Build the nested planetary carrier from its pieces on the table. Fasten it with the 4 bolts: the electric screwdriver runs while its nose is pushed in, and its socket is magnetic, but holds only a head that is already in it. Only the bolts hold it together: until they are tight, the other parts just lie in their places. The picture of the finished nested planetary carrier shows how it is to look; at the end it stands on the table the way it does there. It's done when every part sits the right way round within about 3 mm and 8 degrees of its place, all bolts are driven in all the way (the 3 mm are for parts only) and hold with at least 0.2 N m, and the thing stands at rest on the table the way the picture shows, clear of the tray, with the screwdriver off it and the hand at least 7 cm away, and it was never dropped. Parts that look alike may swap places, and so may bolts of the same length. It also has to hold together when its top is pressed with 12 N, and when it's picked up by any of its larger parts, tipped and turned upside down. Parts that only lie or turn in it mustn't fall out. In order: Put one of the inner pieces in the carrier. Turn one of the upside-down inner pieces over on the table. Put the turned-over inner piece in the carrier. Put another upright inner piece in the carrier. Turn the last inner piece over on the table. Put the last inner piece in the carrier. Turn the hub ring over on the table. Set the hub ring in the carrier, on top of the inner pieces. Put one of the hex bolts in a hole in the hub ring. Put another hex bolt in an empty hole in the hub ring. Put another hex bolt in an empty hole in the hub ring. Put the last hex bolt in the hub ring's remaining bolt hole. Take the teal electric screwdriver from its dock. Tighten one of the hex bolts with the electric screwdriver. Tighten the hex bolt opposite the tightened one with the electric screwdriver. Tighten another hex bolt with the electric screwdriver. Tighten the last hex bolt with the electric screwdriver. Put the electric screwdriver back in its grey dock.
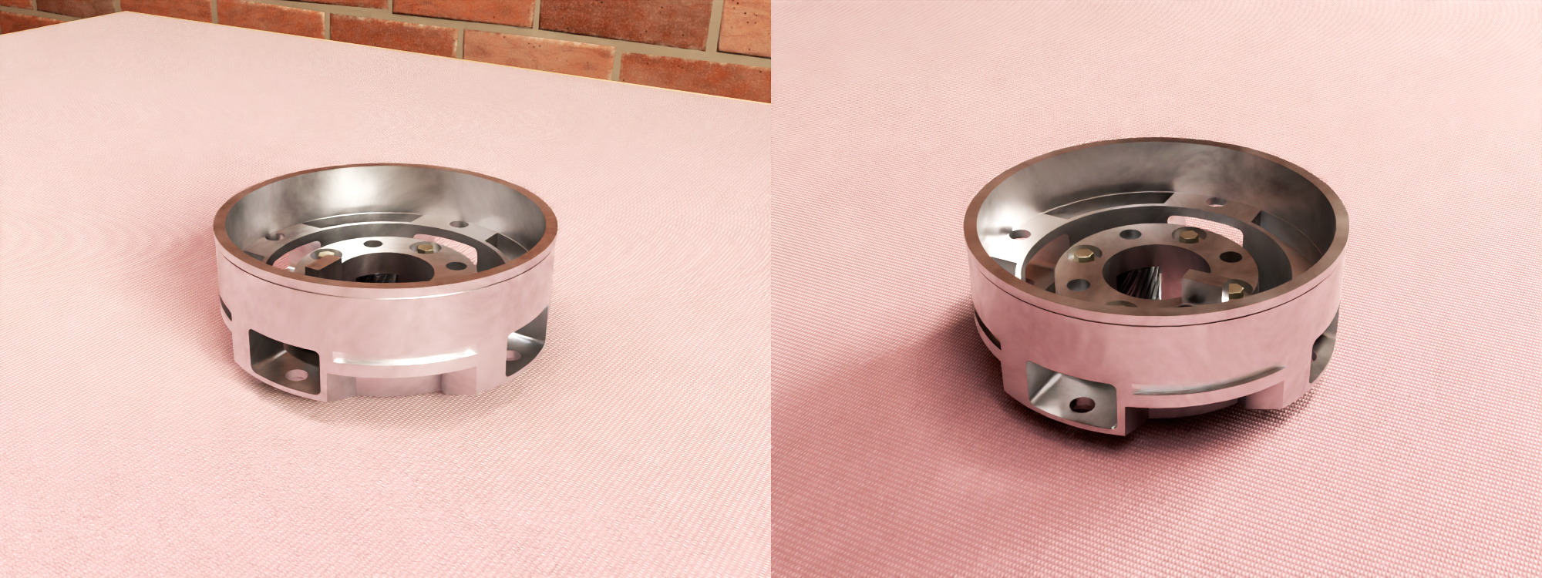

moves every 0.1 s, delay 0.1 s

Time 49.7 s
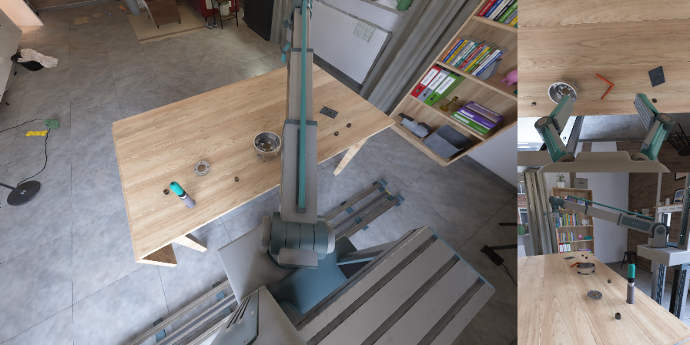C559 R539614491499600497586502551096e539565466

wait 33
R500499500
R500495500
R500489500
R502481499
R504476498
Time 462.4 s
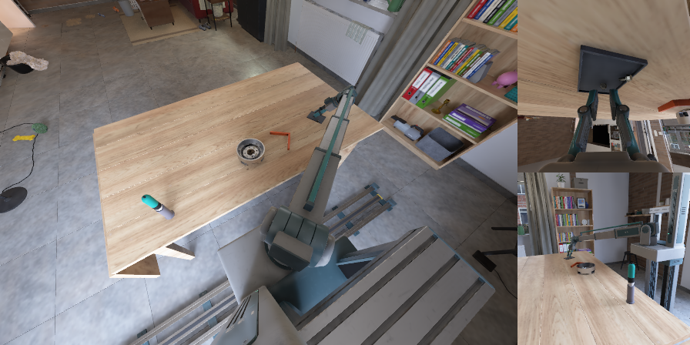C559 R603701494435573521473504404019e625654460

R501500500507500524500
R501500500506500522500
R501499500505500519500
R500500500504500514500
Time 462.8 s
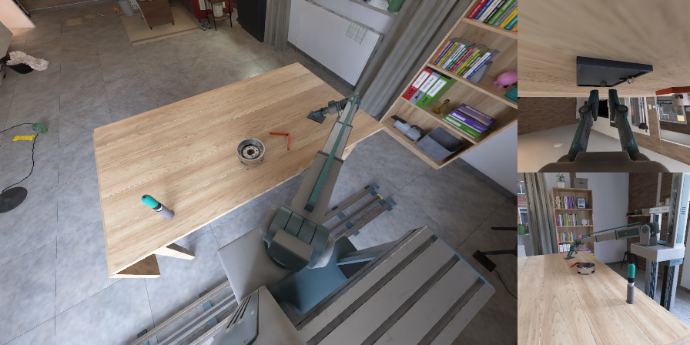C559 R603701494419554525472504404017e634664458

R501499500503500510500
hold
R500500500
hold
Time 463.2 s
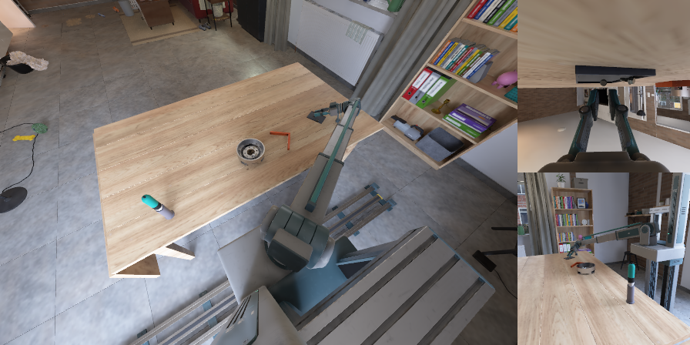C559 R603701494415546527472504404017e636668457

hold
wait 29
R500502500
R500505500
R500506500
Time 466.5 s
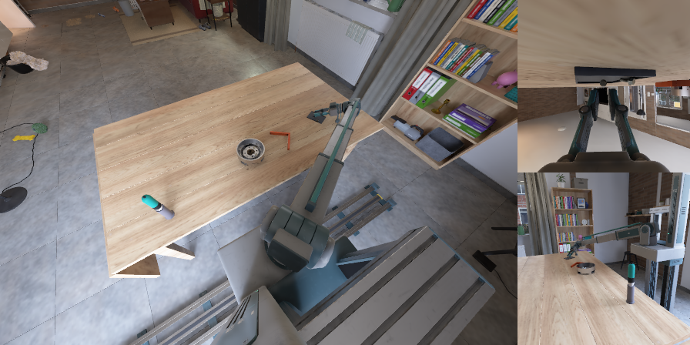C559 R603702494415546527472504404017e636669457

R499507500
R499506501
R500506501
R500505501
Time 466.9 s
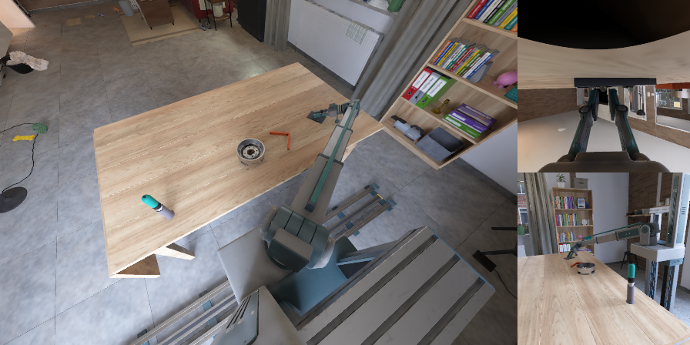C559 R603704494415546527472504404017e636670457

R500505500
R500504499
hold
R500503500
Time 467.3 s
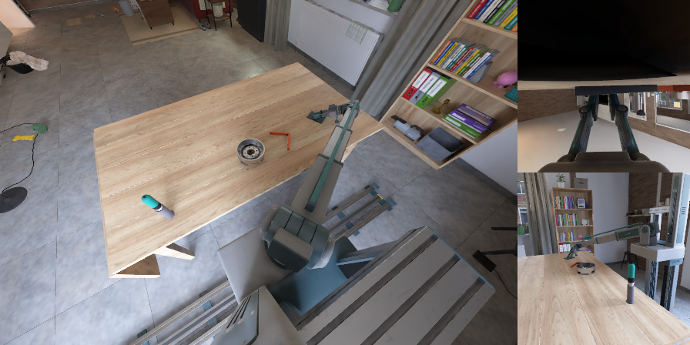C559 R603705494415546527472504404017e636672457

R500503500
R500504500
R500500500
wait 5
R500500500500500500492
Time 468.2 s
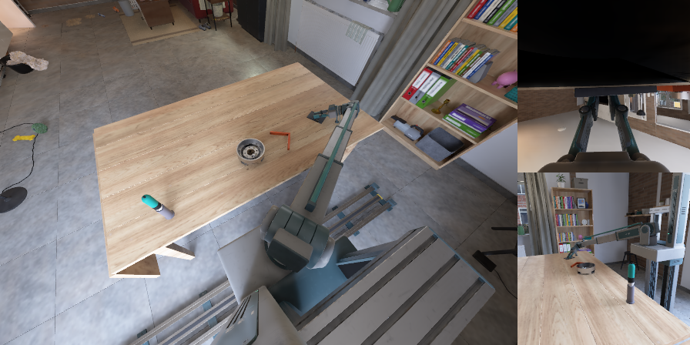C559 R603705494415546527472504404017e636672457

R500500500500500500483
hold
hold
hold
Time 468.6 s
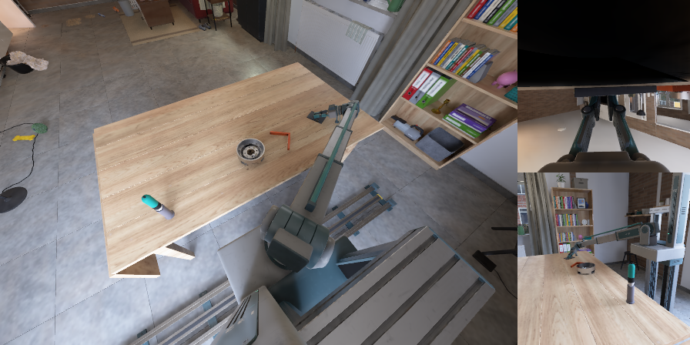C559 R603705494415546527472504404011e636672457

hold
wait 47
R500498500
R500493500
R497485499
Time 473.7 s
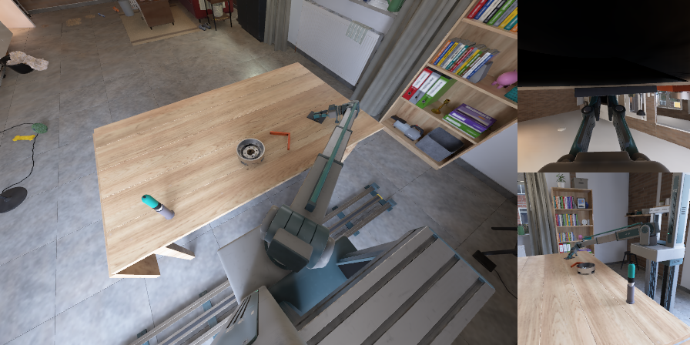C559 R603705494415546527472504404011e636671457

R493476495499500498500
R485470488498501496500
R475468478496501493500
R465469470495501490500
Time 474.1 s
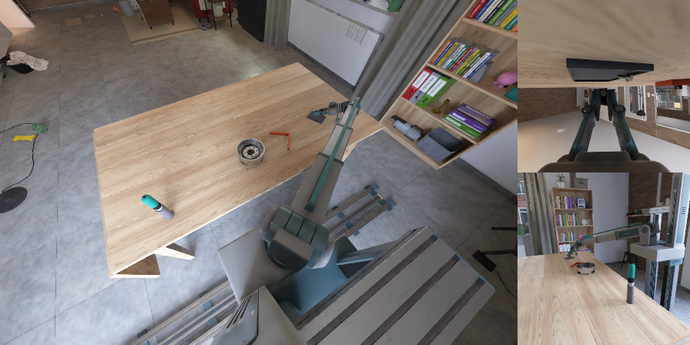C559 R600698492416548526472503404011e631662454

R458469465494501488500
R454471463494501487500
R452472462494501486500
R451476461494501486500
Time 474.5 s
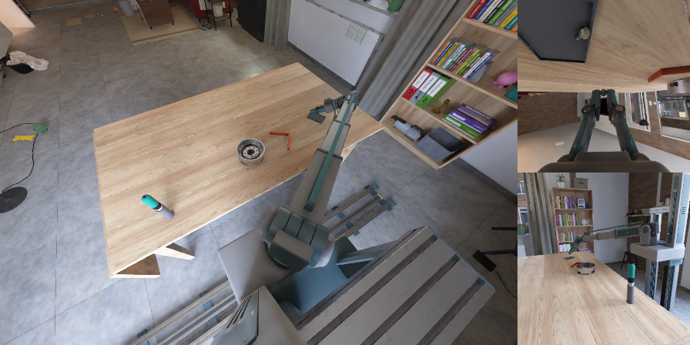C559 R587688481424560524471501404011e614647443

R449480461494501486500
R448484460493502486500
R447488460494502486500
R446491459494502486500
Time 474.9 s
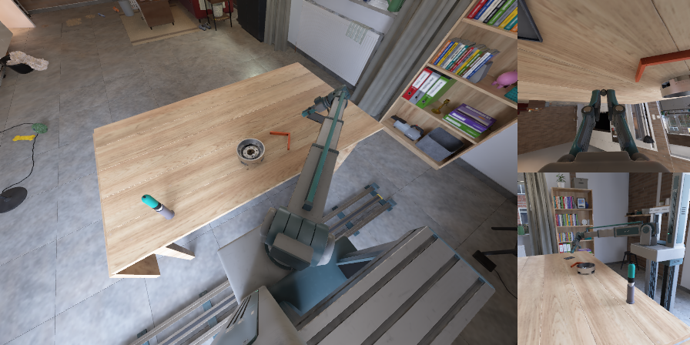C559 R571681468435573521469499405011e592635432

R446495459494502486500
R445497459494502486500
R445499458494502486500
R445500458494502486500
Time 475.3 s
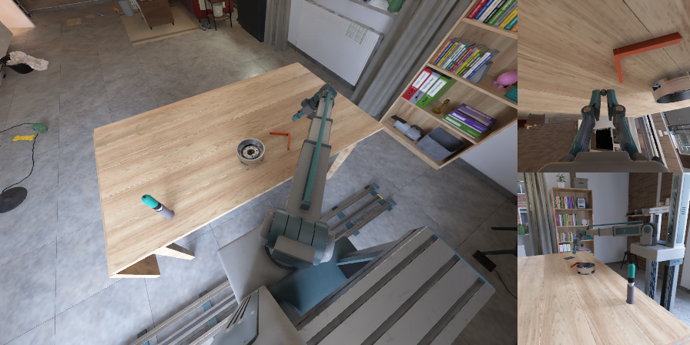C559 R554679455448584517467498406011e570629420

R446501458494502486500
R446502459494502486500
R447502459495502486500
R447502458495502486500
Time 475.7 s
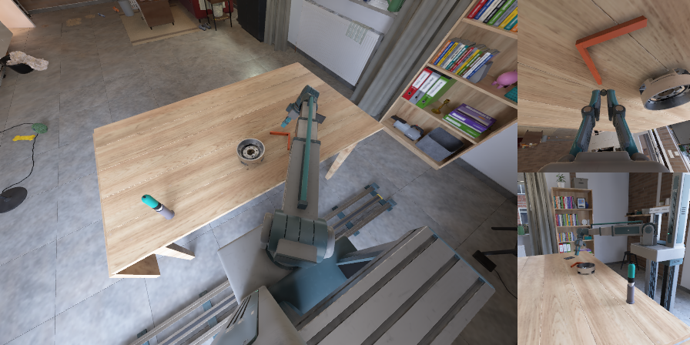C559 R536679441462592512464498407011e548626408

R448502458495502486500
R448502458495502486500
R448502458495502486500
R447503458495502486500
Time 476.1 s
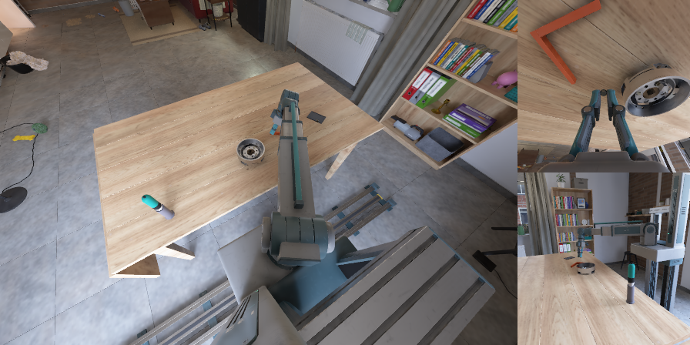C559 R520679428477597508462499408011e526624397

R446504457495502486500
R446505457495502486500
R446506457495502487500
R449506460496502487500
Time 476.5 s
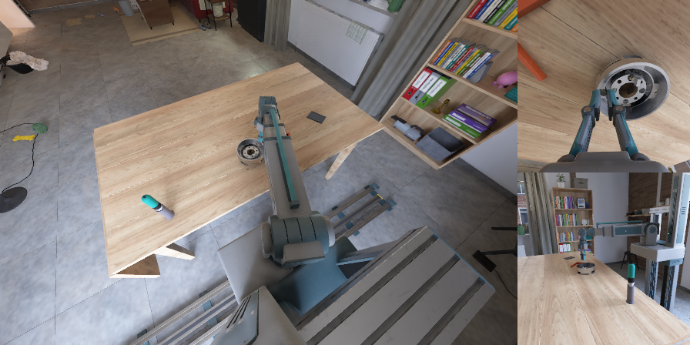C559 R502680414494600503459500409011e505624386

R455506464496502489500
R465505471497502491500
R475503479497501493500
R484502487498501496500
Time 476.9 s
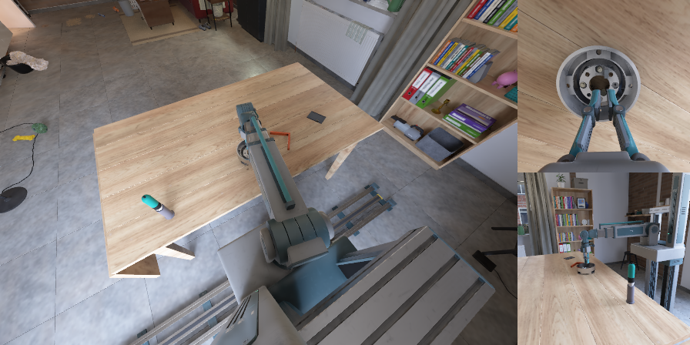C559 R489682402506600500458502410011e489625379

R491501493
hold
hold
hold
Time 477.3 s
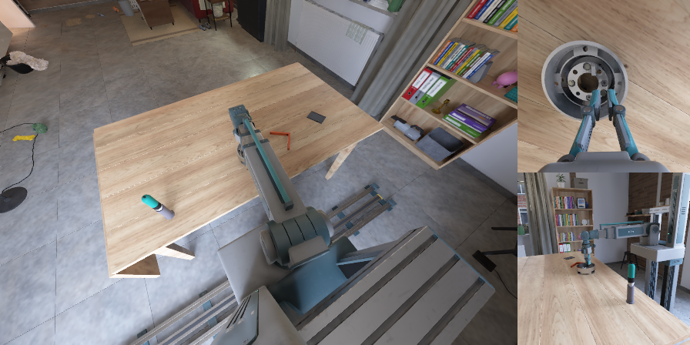C559 R486682400509600498457502410011e487626378

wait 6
R500500500500500499500
hold
hold
hold
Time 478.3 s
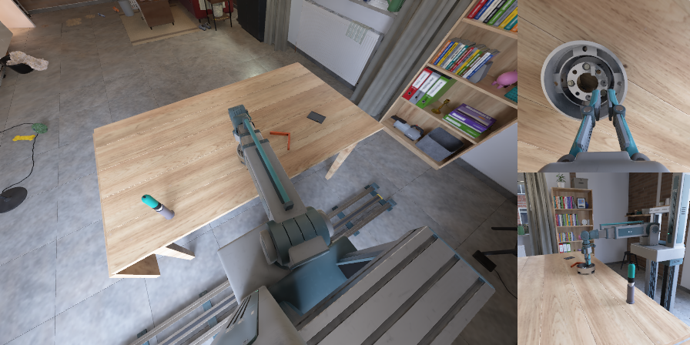C559 R485682400509600498457502410011e486626378

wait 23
R500501500
R500503500
R500505500
R500507500
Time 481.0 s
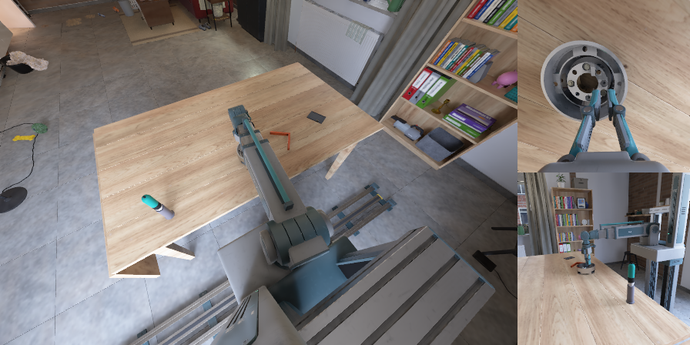C559 R485683400509600498457503410011e486626378

R500507500
R500507500
R501507500
R501507500
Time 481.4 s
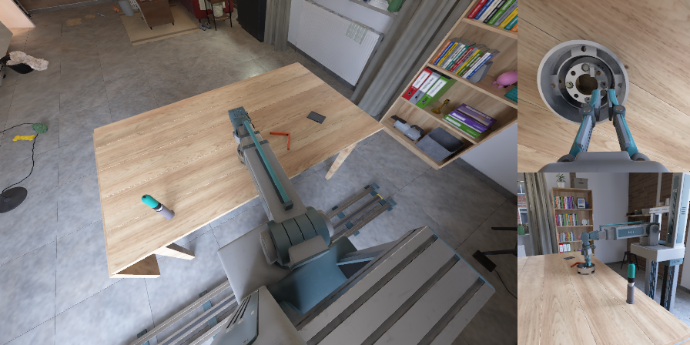C559 R486685400509600498457502410011e486628378

R501507500
R500507500
R500507500
R500507500
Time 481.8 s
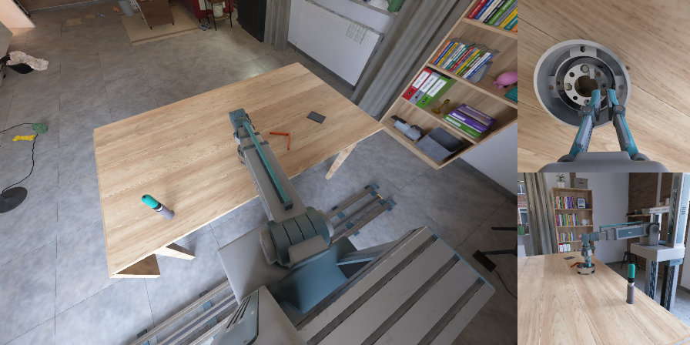C559 R486687400509600498457503410011e487630378

R500507500
R500507500
R500507500
R500507500
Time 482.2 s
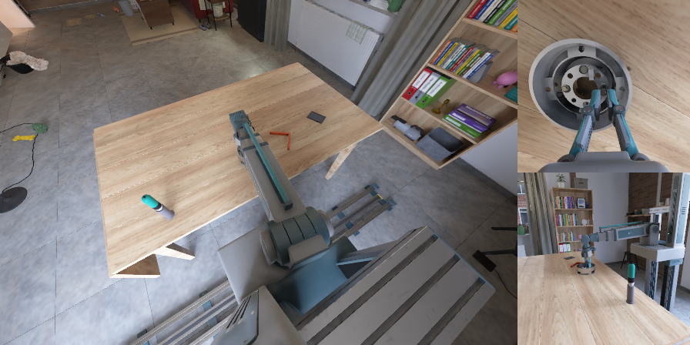C559 R486690400509600498457502410011e487632378

R499507500
R499507500
R500506500
R500505500
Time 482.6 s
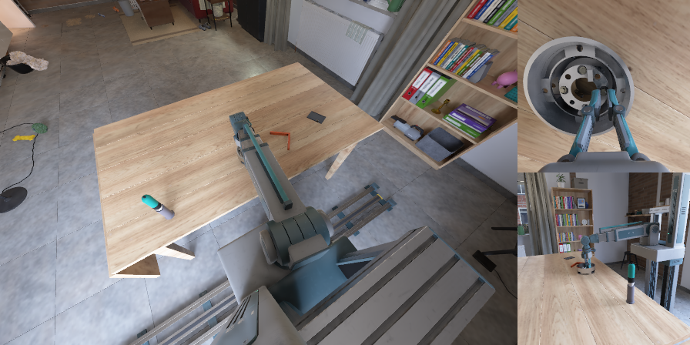C559 R486692400509600498457503410011e486634378

R500504500
R500503500
R500503500
R500503500
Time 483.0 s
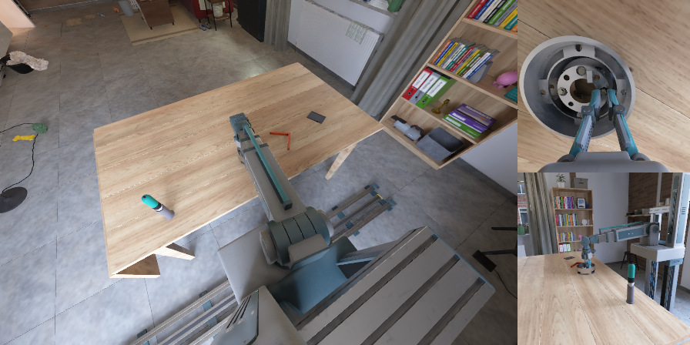C559 R486693400509600498457502410011e486635378

R499503500
R500500500
hold
hold
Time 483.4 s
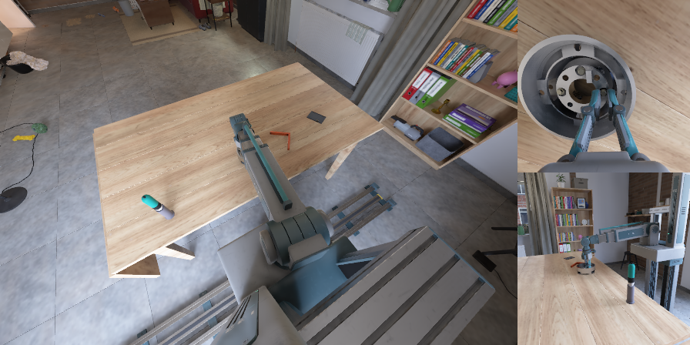C559 R485693400509600498457502410011e486635378

hold
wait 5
R500499500
R500498500
R500497500
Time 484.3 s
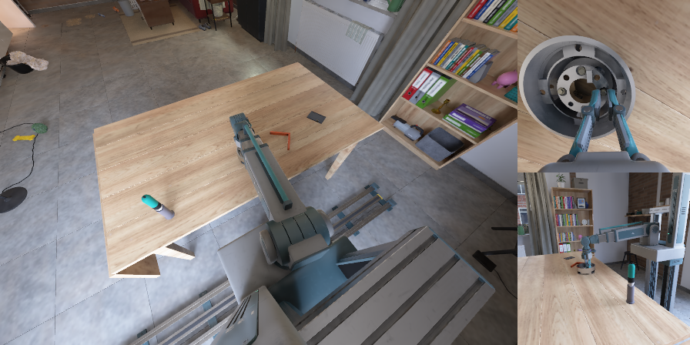C559 R486693400509600498457503410011e486635378

hold
hold
R500501500
R500502500
R500503500
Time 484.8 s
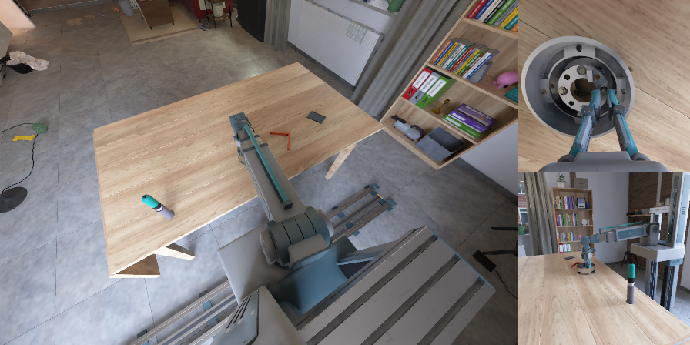C559 R486692400509600498457503410011e486634378

hold
R500502500
R500502500
R500502500
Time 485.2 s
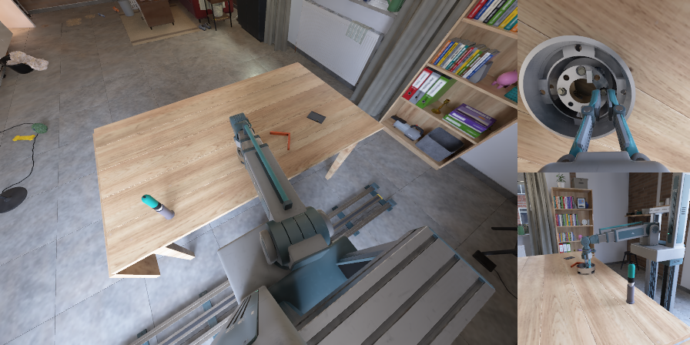C559 R485693400509600498457503410011e486635378

hold
R500501500
R500501500
hold
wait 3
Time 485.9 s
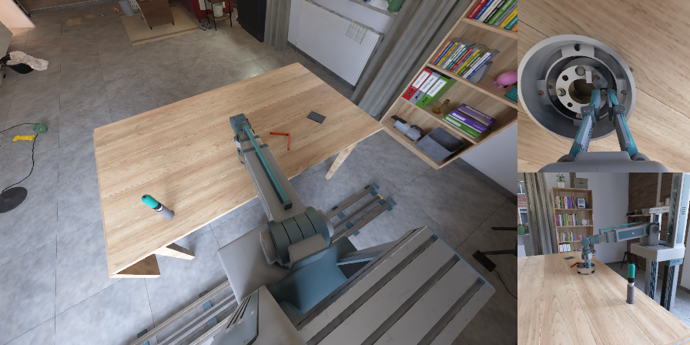C559 R485694400509600498457502410011e486635378

R500500500500500500514
R500500500500500500505
hold
hold
hold
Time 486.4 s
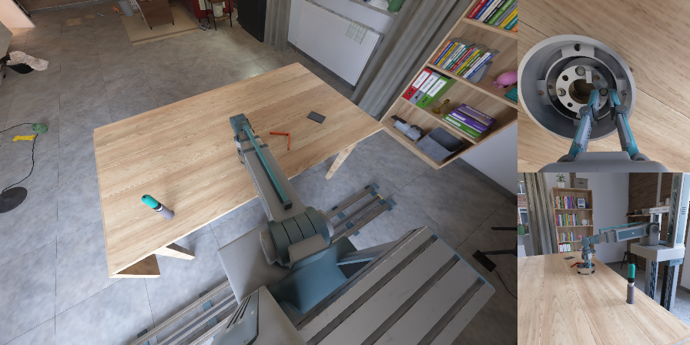C559 R485694400509600498457502410016e486635378

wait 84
R500499500
R500495500
R500489500
R500479500
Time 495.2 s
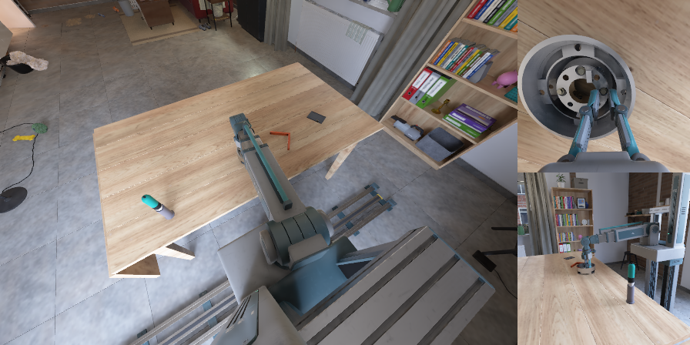C559 R485692400509600498457503410016e486634378

R501470500
R506465503500501500500
R512466508501502500500
R524474516501504501500
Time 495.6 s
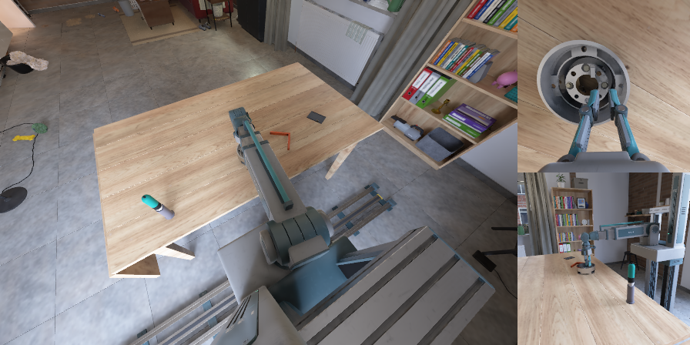C559 R487682401509600499456503410016e488626378

R535483523501505501500
R546491531501507501500
R553497535501507500500
R556499537501508500500
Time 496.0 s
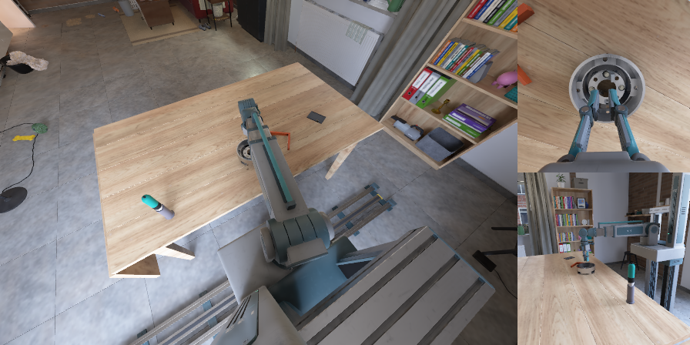C559 R500678409508600499450503413016e498622386

R557499538501508500500
R557499539501508500500
R557499539502508501500
R557499539502508501500
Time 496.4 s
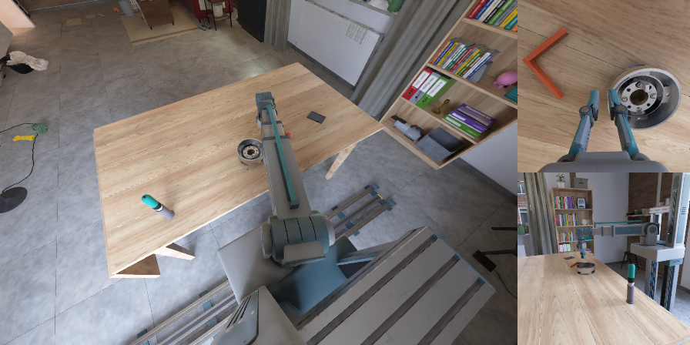C559 R518678422507600499443503418016e514622398

R556499538502508501500
R556499537501508500500
R555500537501508500500
R555500537501509500500
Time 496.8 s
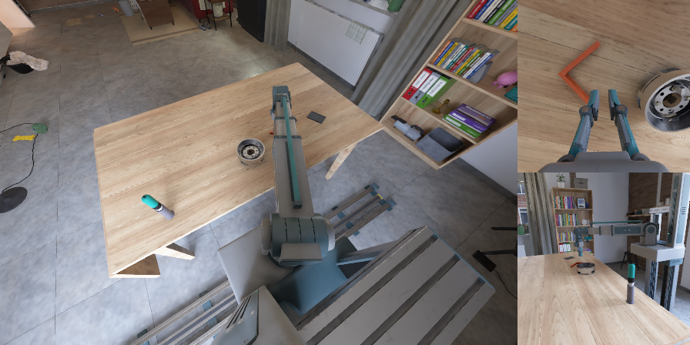C559 R536678434506600500436504423016e529622409

R554500537501509500500
R555500538501508500500
R556501538501508501500
R557502538501508501500
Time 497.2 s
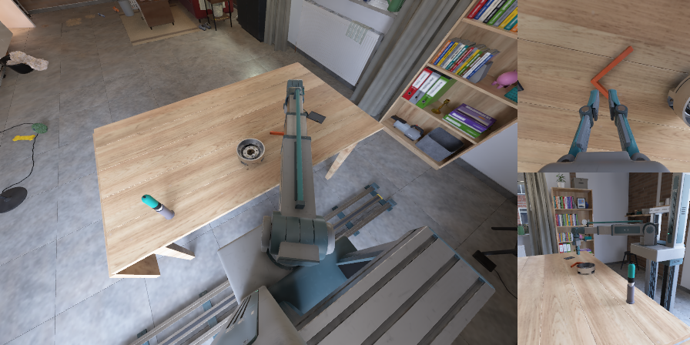C559 R553678446505600500429504430016e545622422

R558504537502508501500
R558506537502508500500
R557508537501509500500
R557511537501509501500
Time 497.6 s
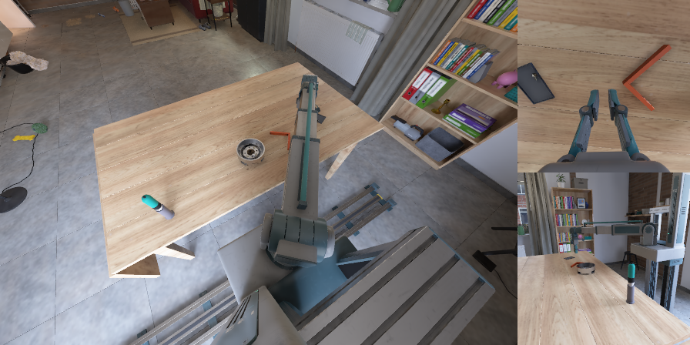C559 R571679457504600502423504437016e561623433

R555514537501509501500
R554518537501508501500
R554521536501508501500
R552523536501508501500
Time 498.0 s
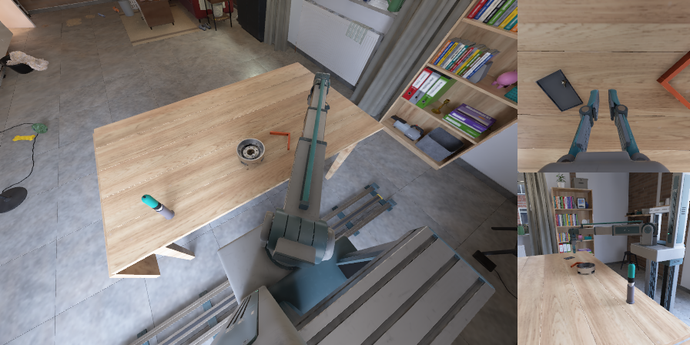C559 R589685469502600502417503445016e578628446

R550524534501508501500
R542524529501507500500
R534524522501505500500
R522521514
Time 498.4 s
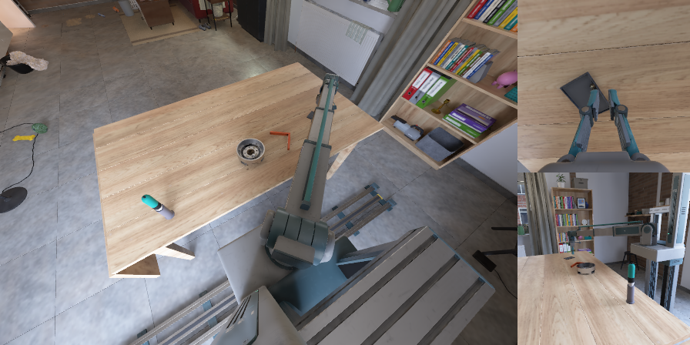C559 R603692479502600503413503451016e591635456

R513516507500502500500
R505510503
hold
R500503501
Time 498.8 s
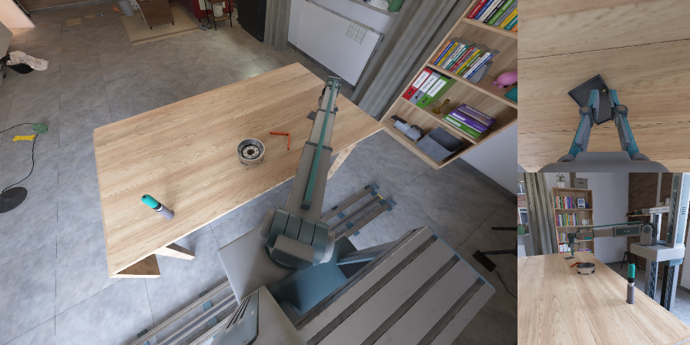C559 R606696481502600502412503453016e594639458

hold
hold
R500500500
hold
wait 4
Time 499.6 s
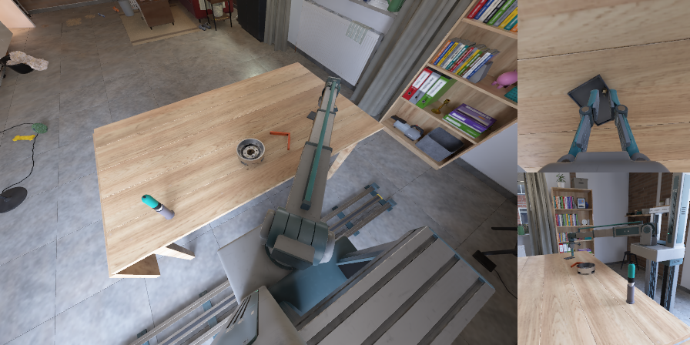C559 R606697481502600503412503453016e594639458

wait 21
R500502500
R499504500
R499506500
R499506500
R500506500
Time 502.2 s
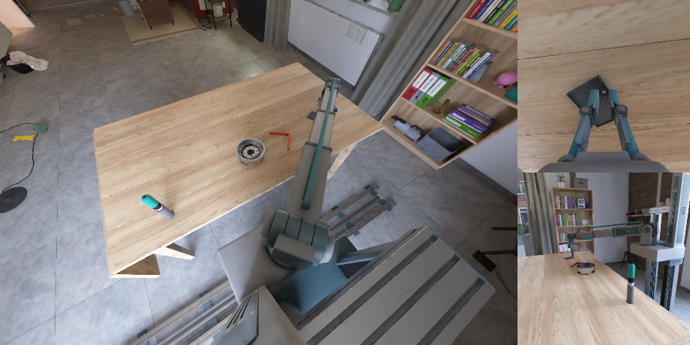C559 R606698481502600503412503453016e594640458

R500506500
R500506500
R500506500
R500506500
